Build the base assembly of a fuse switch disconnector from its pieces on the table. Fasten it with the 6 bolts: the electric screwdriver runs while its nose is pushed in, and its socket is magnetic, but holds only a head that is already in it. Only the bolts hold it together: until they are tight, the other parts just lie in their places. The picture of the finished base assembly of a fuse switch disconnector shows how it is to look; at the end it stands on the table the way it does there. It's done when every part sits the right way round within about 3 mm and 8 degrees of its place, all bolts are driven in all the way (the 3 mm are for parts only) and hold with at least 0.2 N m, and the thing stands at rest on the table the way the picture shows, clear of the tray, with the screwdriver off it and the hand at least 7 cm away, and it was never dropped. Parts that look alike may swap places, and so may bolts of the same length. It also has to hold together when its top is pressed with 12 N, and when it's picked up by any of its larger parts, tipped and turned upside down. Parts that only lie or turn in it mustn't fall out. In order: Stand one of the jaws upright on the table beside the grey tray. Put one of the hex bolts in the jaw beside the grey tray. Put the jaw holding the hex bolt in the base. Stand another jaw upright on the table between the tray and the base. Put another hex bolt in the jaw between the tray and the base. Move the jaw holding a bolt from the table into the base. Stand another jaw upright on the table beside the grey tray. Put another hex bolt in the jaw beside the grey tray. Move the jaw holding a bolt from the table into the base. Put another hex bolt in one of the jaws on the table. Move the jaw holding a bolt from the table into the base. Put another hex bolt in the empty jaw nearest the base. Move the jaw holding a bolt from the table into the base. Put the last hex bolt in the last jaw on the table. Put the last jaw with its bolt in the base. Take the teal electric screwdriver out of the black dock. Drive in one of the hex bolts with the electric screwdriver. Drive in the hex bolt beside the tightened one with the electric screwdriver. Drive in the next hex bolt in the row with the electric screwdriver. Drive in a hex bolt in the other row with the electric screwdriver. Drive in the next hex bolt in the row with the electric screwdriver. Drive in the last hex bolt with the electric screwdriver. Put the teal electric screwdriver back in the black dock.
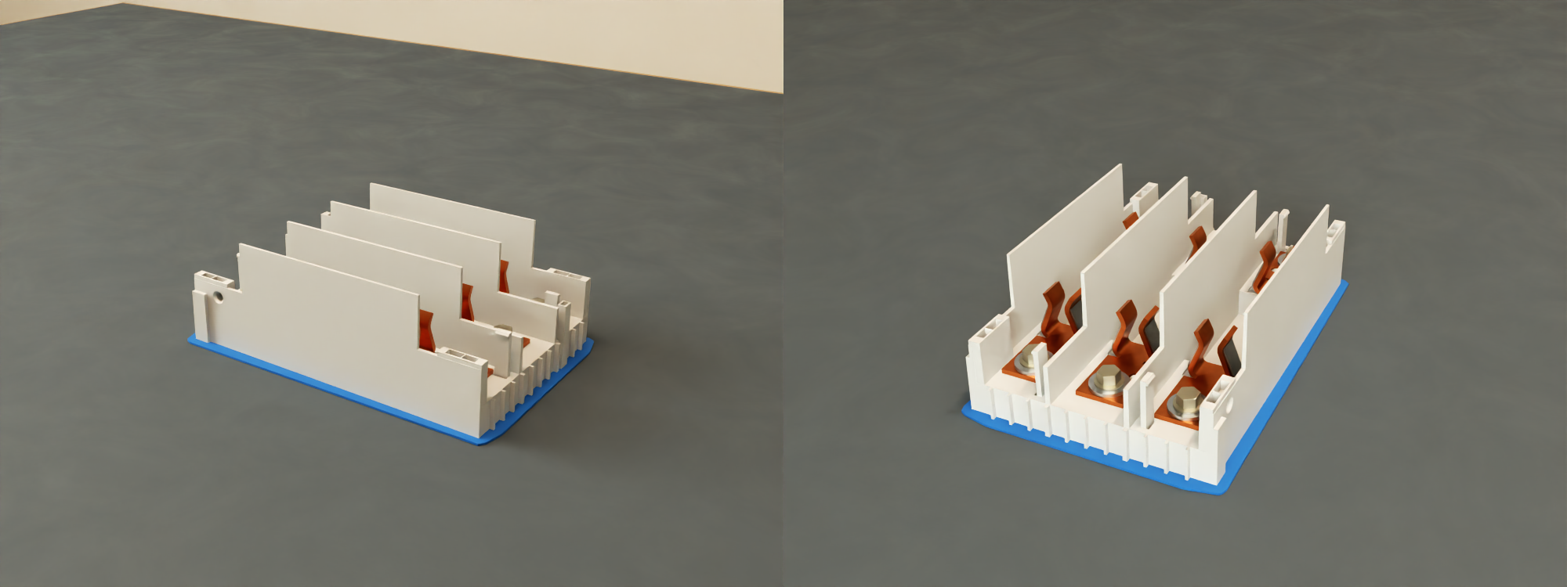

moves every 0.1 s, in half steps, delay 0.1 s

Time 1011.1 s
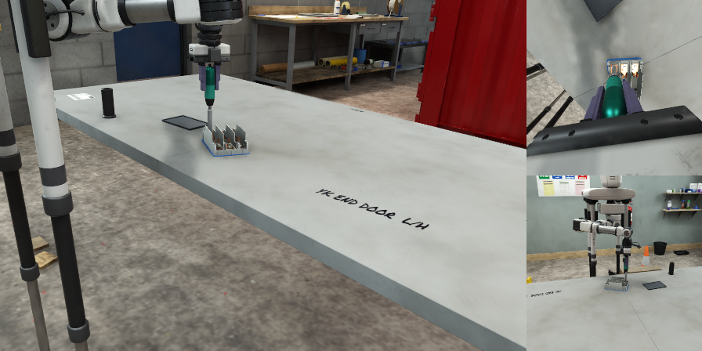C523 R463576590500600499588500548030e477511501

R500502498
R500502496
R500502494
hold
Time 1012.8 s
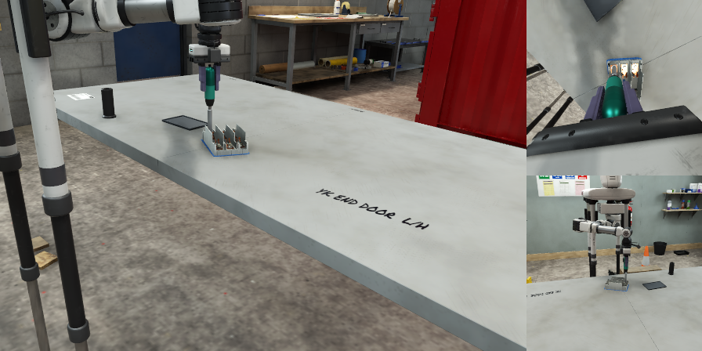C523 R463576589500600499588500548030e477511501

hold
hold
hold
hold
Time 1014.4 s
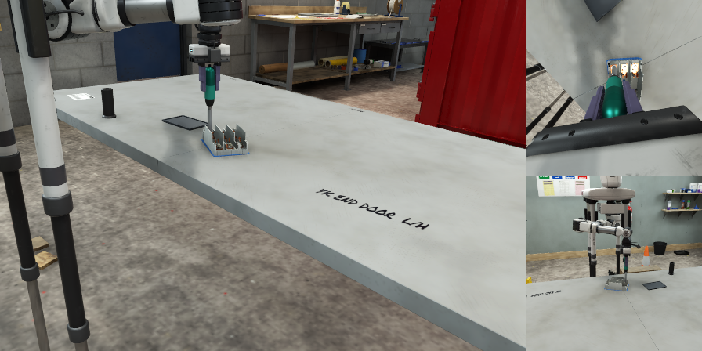C523 R463576589500600499588500548030e477511501

hold
hold
hold
hold
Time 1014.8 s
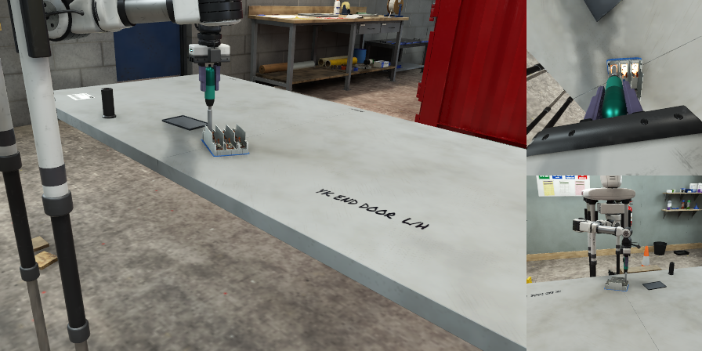C523 R463576589500600499588500548030e477511501

hold
hold
hold
hold
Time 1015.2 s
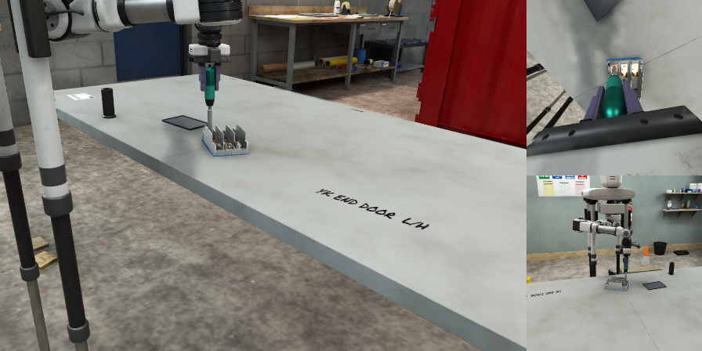C523 R463576589500600499588500548030e477511501

hold
hold
hold
hold
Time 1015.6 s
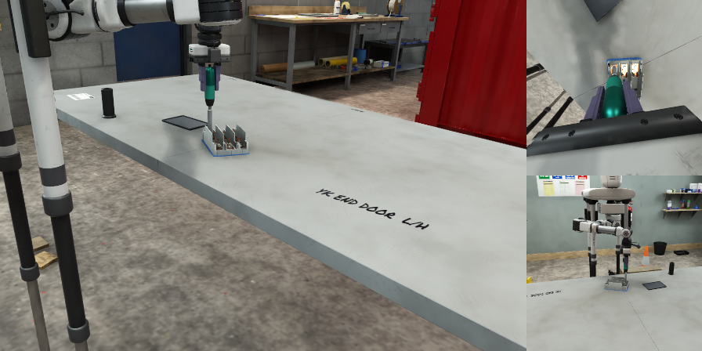C523 R463576589500600499588500548030e477511501

hold
hold
hold
hold
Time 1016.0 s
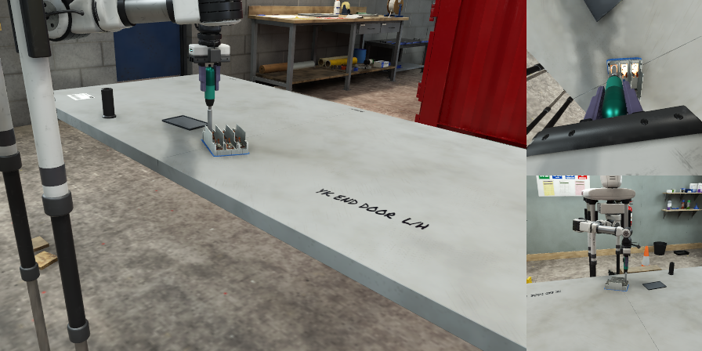C523 R463576589500600499588500548030e477511501

hold
hold
hold
hold
hold
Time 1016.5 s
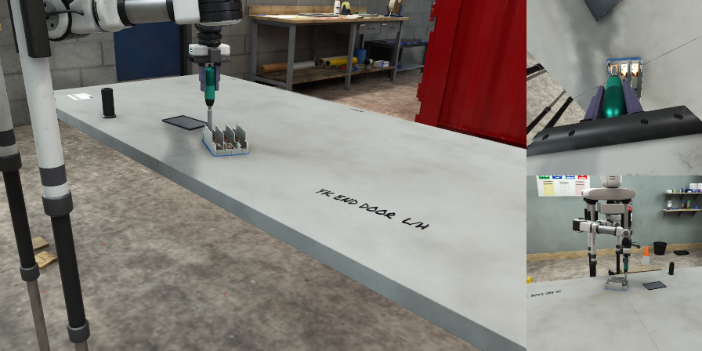C523 R463576589500600499588500548030e477511501

hold
hold
hold
hold
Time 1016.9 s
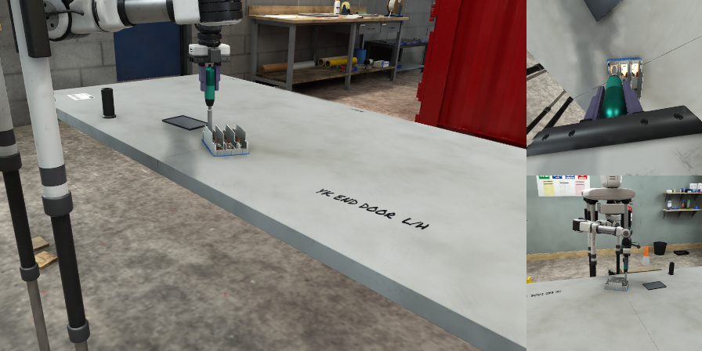C523 R463576589500600499588500548030e477511501

hold
hold
hold
hold
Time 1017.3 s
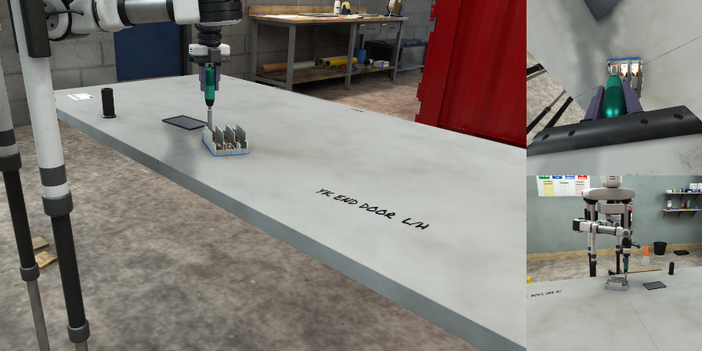C523 R463576589500600499588500548030e477511501

hold
hold
hold
hold
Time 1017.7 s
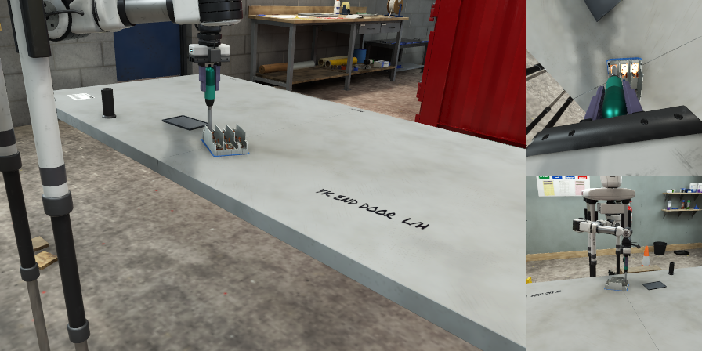C523 R463576589500600499588500548030e477511501

hold
hold
hold
hold
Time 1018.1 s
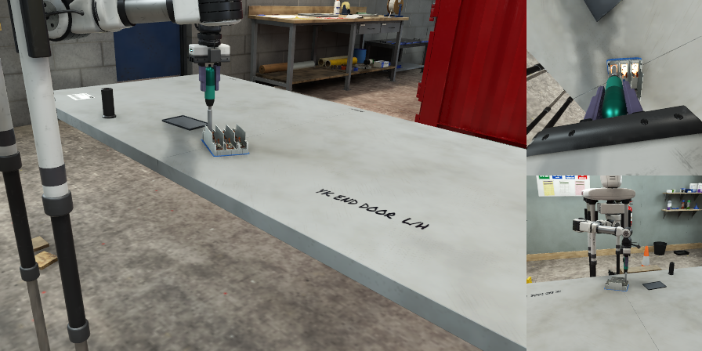C523 R463576589500600499588500548030e477511501

hold
hold
hold
hold
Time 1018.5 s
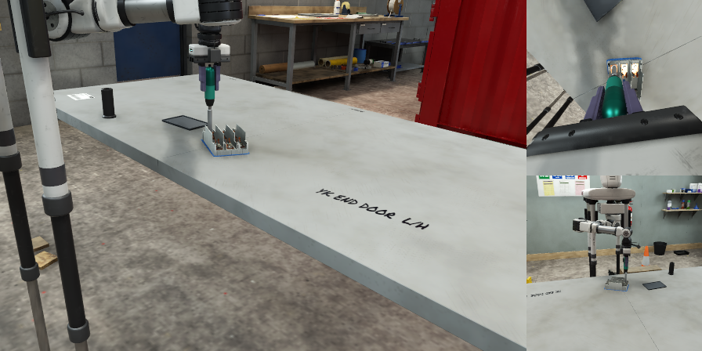C523 R463576589500600499588500548030e477511501

hold
hold
hold
hold
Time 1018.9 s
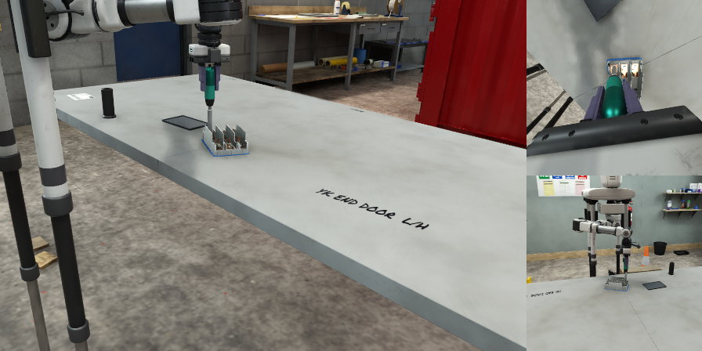C523 R463576589500600499588500548030e477511501

hold
hold
hold
hold
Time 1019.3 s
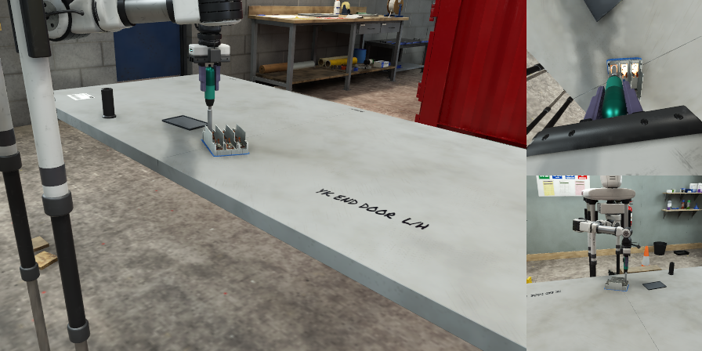C523 R463576589500600499588500548030e477511501

hold
hold
hold
hold
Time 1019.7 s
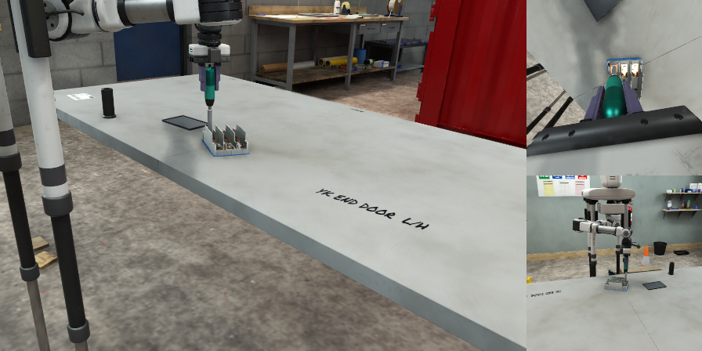C523 R463576589500600499588500548030e477511501

hold
hold
hold
hold
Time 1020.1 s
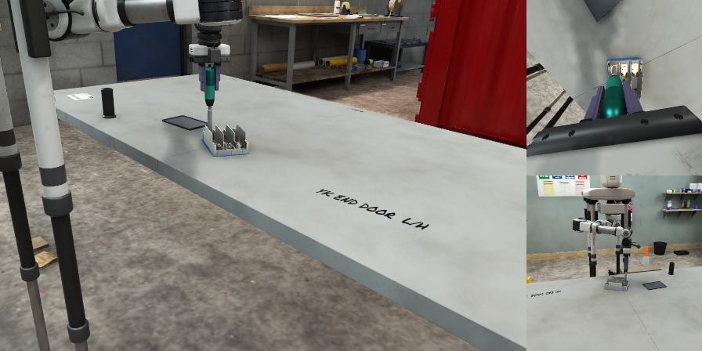C523 R463576589500600499588500548030e477511501

hold
hold
hold
hold
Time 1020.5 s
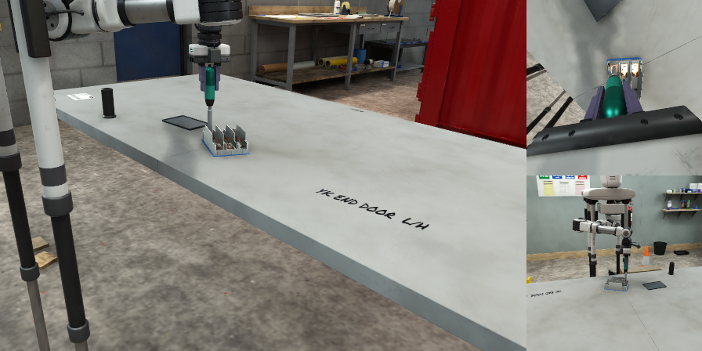C523 R463576589500600499588500548030e477511501

hold
hold
hold
hold
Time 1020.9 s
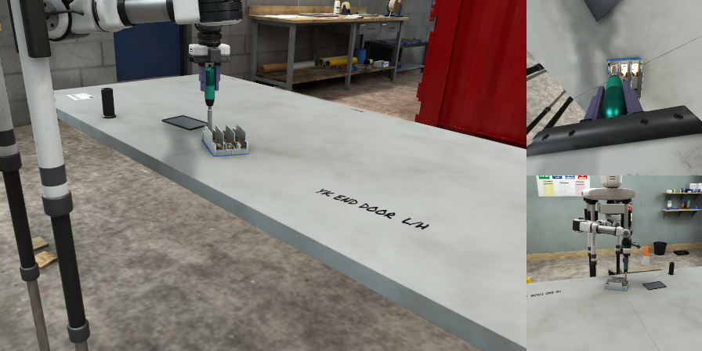C523 R463576589500600499588500548030e477511501

hold
hold
hold
hold
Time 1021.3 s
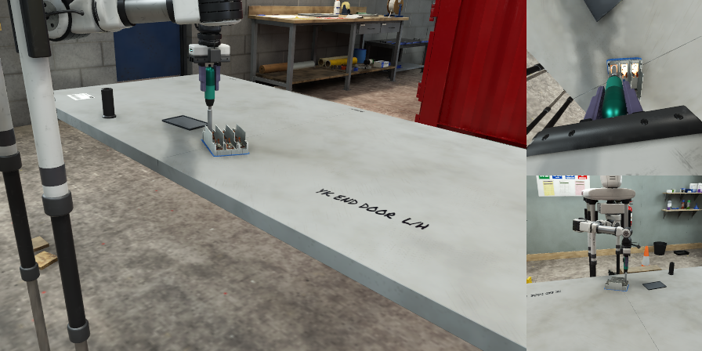C523 R463576589500600499588500548030e477511501

hold
hold
hold
hold
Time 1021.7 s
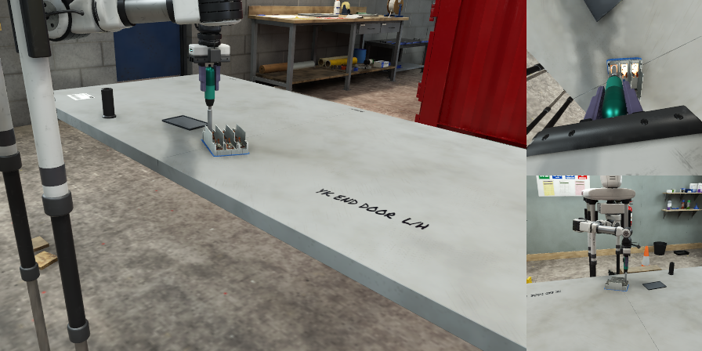C523 R463576589500600499588500548030e477511501

hold
hold
hold
hold
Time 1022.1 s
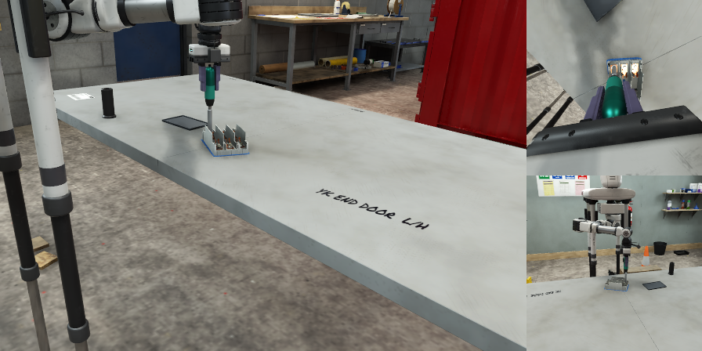C523 R463576589500600499588500548030e477511501

hold
hold
hold
hold
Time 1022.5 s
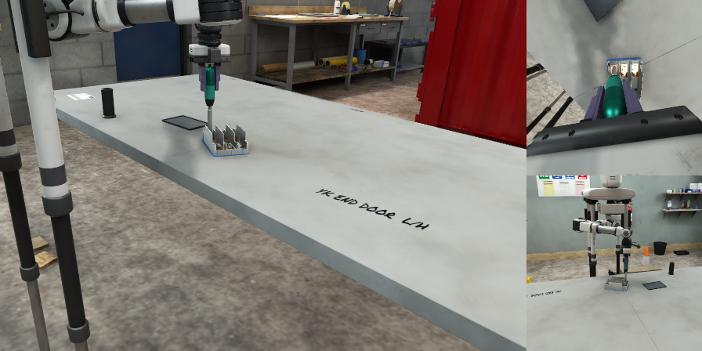C523 R463576589500600499588500548030e477511501

hold
hold
hold
hold
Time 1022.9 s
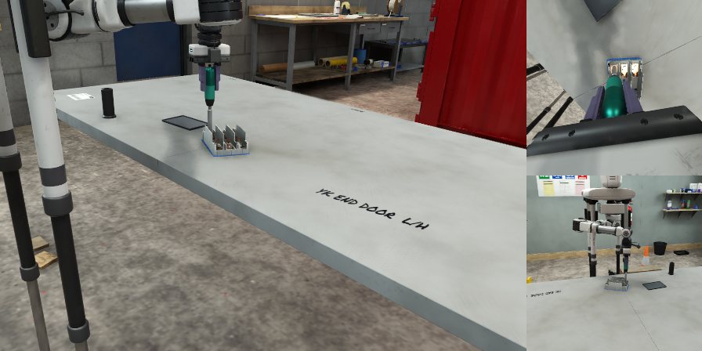C523 R463576589500600499588500548030e477511501

hold
hold
hold
hold
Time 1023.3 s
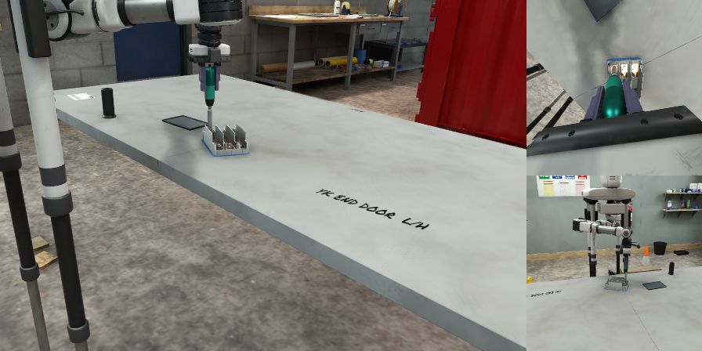C523 R463576589500600499588500548030e477511501

hold
hold
hold
hold
